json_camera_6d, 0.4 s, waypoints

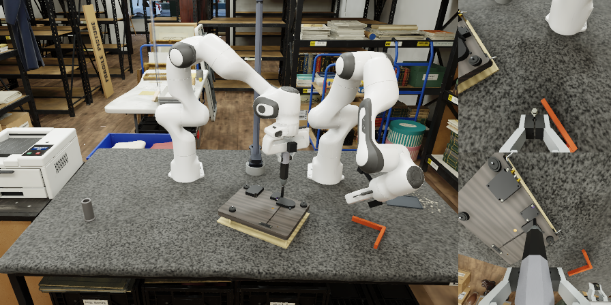R 228 21 1375, 1 91 41, 92 -17 36, 32. L 511 172 1318, -27 34 90, 93 -17 34, 2. Camera 879, 0 -90 -44
{"right": {"position": [0.228, 0.021, 1.375], "rotation": [-0.397, -0.368, 0.841, 0.918, -0.171, 0.359], "gripper": 0.032}, "left": {"position": [0.511, 0.172, 1.318], "rotation": [-0.269, -0.924, 0.270, 0.925, -0.171, 0.338], "gripper": 0.002}}

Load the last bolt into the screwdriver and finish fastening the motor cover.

{"right": {"position": [0.227, 0.024, 1.377], "rotation": [-0.396, -0.366, 0.842, 0.918, -0.173, 0.357], "gripper": 0.022}, "left": {"position": [0.431, 0.165, 1.296], "rotation": [-0.291, -0.957, 0.012, 0.826, -0.245, 0.508], "gripper": 0.003}}
